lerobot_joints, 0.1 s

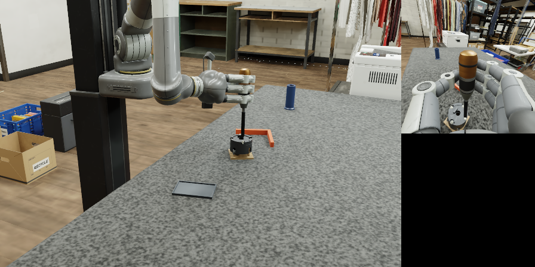R joints 43 37 -13 119 -63 -116 146, 511 -164 1002, 64 76 -15, 77 -63 9, 31, tips 0 -30 175, 30 24 178, 0 24 178, -30 25 177. Torso joints 707. Base. Camera 740 -1438 1339, -26 90 -36, 96 28 0
{"j1.pos": 42.6, "j2.pos": 36.9, "j3.pos": -12.7, "j4.pos": 118.6, "j5.pos": -63.2, "j6.pos": -115.8, "j7.pos": 146.3, "grip.pos": 20, "thumb_x.pos": 0.0, "thumb_y.pos": -29.6, "thumb_z.pos": 175.2, "index_x.pos": 30.3, "index_y.pos": 23.6, "index_z.pos": 177.7, "middle_x.pos": 0.0, "middle_y.pos": 24.4, "middle_z.pos": 177.8, "ring_x.pos": -30.3, "ring_y.pos": 25.1, "ring_z.pos": 177.3, "t1.pos": 706.6, "forward.pos": 0.0, "left.pos": 0.0, "turn_left.pos": 0.0}

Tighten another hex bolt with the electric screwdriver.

{"j1.pos": 41.6, "j2.pos": 37.8, "j3.pos": -13.8, "j4.pos": 118.5, "j5.pos": -62.3, "j6.pos": -116.6, "j7.pos": 146.0, "grip.pos": 10, "thumb_x.pos": 0.0, "thumb_y.pos": -10.1, "thumb_z.pos": 168.0, "index_x.pos": 30.3, "index_y.pos": 13.4, "index_z.pos": 174.7, "middle_x.pos": 0.0, "middle_y.pos": 12.4, "middle_z.pos": 173.7, "ring_x.pos": -30.3, "ring_y.pos": 14.1, "ring_z.pos": 173.9, "t1.pos": 706.0, "forward.pos": -0.1, "left.pos": 0.0, "turn_left.pos": 0.0}
